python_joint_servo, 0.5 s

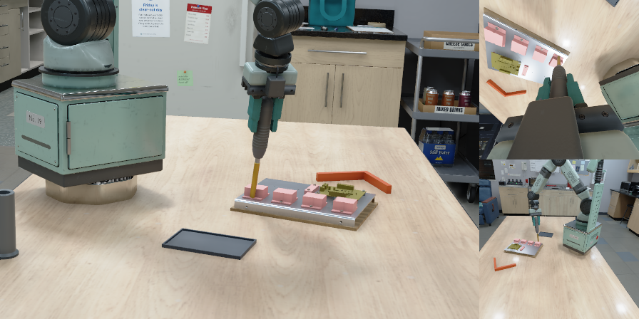R joints -27 33 -1 116 18 42 36, 330 185 192, -23 11 -97, -42 -91 0, 31. Camera 1439 -890 502, -71 66 -24, 67 74 4
arm.servo_j([-0.477, 0.574, -0.017, 2.030, 0.319, 0.728, 0.633])
arm.gripper.move(0.031)

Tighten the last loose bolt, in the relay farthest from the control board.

arm.servo_j([-0.385, 0.630, 0.007, 1.941, 0.354, 0.851, 0.555])
arm.gripper.move(0.000)
